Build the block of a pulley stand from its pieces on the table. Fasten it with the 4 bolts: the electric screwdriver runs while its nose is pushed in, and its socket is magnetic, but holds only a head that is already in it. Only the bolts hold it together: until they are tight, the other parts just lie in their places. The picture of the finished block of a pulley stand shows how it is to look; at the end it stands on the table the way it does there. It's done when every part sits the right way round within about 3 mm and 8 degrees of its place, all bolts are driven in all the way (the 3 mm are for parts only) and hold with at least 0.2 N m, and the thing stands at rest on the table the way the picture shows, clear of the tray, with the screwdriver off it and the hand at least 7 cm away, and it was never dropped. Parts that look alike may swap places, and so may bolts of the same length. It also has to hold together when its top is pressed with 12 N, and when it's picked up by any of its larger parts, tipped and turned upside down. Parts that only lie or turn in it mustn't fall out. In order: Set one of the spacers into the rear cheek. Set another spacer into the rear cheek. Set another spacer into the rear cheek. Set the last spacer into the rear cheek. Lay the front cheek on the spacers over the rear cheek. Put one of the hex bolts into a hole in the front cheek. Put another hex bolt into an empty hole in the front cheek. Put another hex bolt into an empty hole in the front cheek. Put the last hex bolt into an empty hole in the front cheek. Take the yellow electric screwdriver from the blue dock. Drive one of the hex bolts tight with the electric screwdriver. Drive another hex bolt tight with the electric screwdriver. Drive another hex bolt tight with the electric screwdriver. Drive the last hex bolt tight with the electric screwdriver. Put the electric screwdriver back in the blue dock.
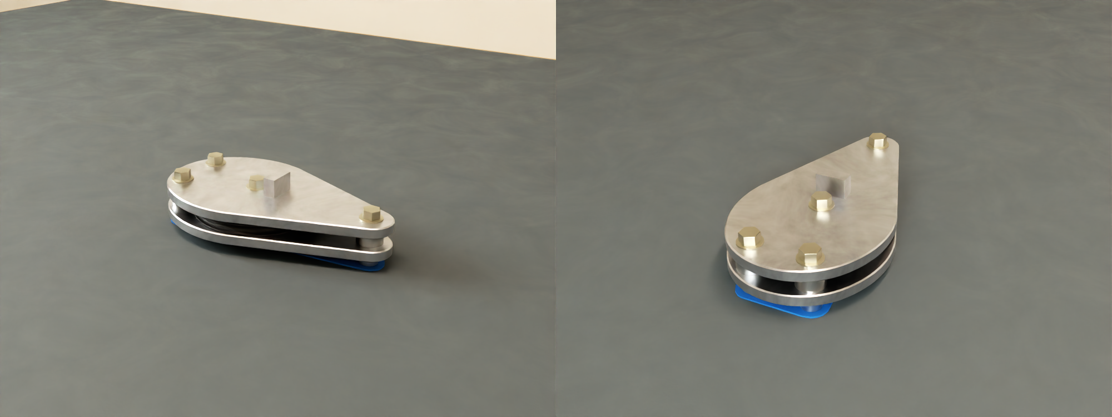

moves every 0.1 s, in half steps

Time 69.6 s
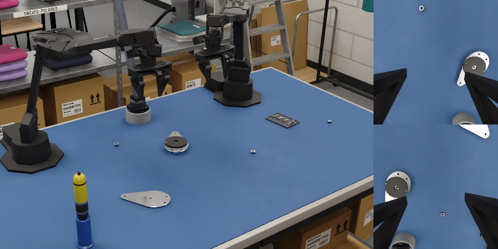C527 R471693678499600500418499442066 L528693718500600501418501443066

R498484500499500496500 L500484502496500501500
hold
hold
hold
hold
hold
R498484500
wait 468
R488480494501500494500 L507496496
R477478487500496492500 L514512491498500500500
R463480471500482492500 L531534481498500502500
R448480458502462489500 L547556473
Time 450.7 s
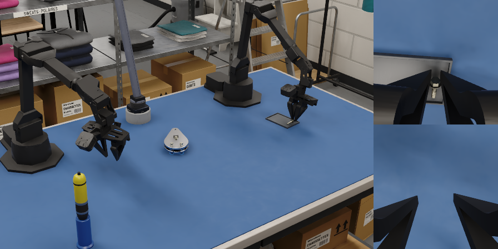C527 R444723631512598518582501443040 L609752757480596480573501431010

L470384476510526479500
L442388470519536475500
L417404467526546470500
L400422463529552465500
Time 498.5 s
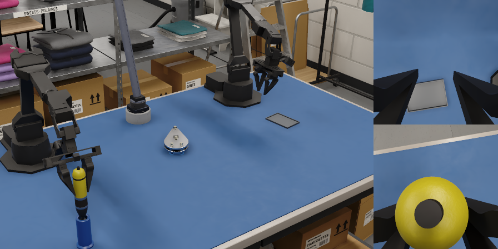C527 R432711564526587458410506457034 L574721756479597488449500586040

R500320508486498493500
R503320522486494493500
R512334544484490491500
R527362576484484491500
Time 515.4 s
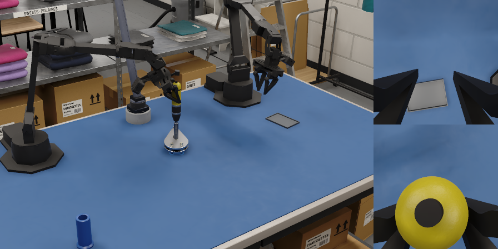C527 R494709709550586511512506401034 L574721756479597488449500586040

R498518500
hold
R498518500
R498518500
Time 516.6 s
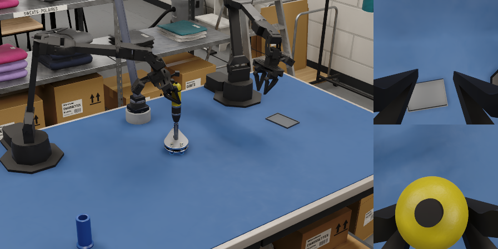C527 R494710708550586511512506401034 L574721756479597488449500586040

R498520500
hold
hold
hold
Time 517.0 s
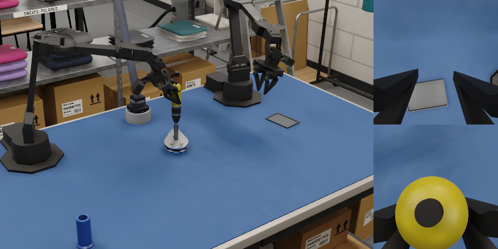C527 R494710708550586511512506401034 L574721756479597488449500586040

hold
hold
hold
hold
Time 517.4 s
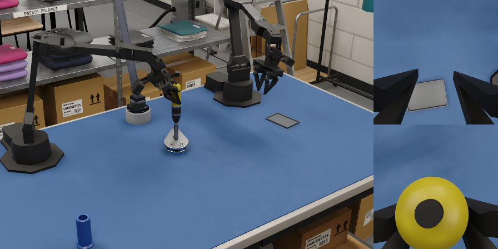C527 R494710709550586511512505401034 L574721756479597488449500586040

hold
hold
hold
hold
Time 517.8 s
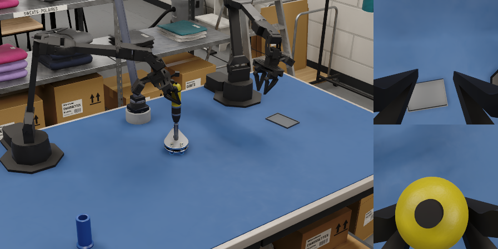C527 R494710709550586511512505401034 L574720756479597488449500586040

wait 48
R498504500500500502500
R500460502503500493500
R501424504503500485500
R501410504
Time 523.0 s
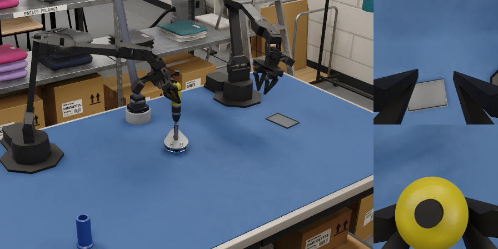C527 R494709709550586511512505401034 L574720756479597488449500586040

R499410506
R500410508
R500418516503496487500
R498426537502492489500
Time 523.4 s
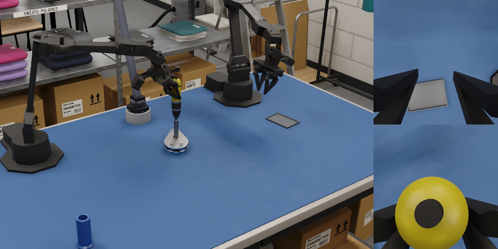C527 R494706709550586511512506401034 L574720756479597488449500586040

R495438562502486491500
R495452587502480491500
R495470597503476493500
R496482591503478493500
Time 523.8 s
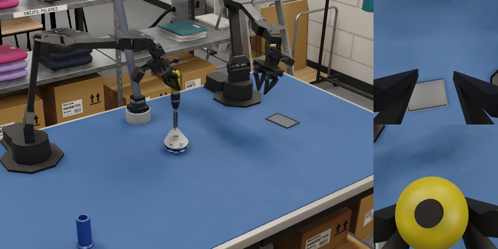C527 R493702721549586516522506403034 L574720756479597488449500586040

R496488575
R499486551503492493500
hold
R507478515
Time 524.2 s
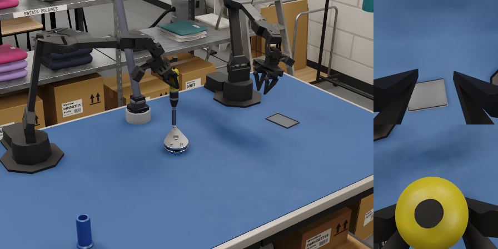C527 R491704729548586519527506404034 L574720756479597488449500586040

hold
hold
hold
hold
hold
hold
hold
hold
hold
hold
hold
hold
hold
hold
hold
hold
hold
hold
hold
R505474505
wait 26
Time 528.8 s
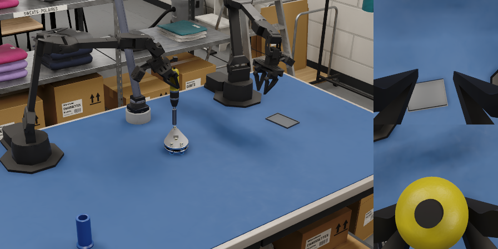C527 R492704729548586519527506404034 L574720756479597487449500586040

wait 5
R505478503
R506486501501500496500
R506492499
R506496499
R506494499
R505494497
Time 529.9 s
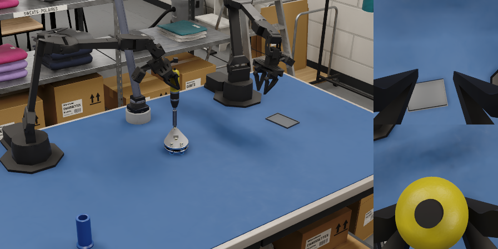C527 R492705729548586519527506404034 L574720756479597487449500586040

R505492497
R503492497
R504492499
R502492500502500498500
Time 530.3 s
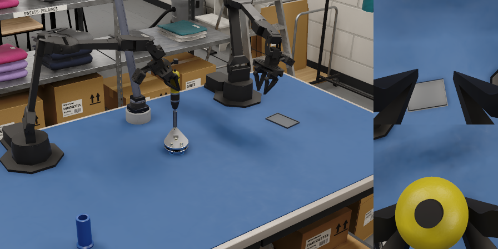C527 R492706729548586518527506404034 L574720756479597487449500586040

R502494498
hold
hold
hold
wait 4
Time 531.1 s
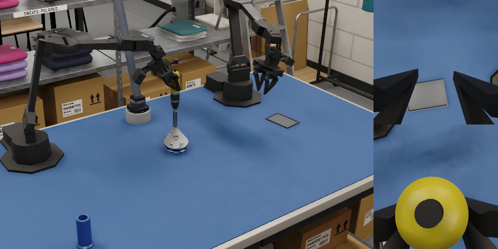C527 R492706729548586519527506404034 L574720756479597487449500586040

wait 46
R498490500
R497488505
R495488505
R493486508
hold
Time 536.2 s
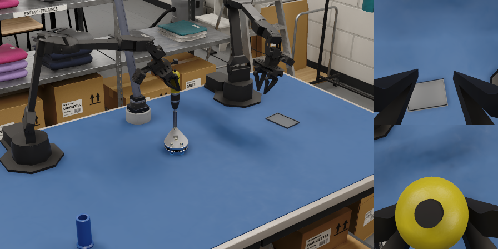C527 R492707729548586519527506404034 L574720756479597487449500586040

R493488508
R495490503
R496490501
R498492498
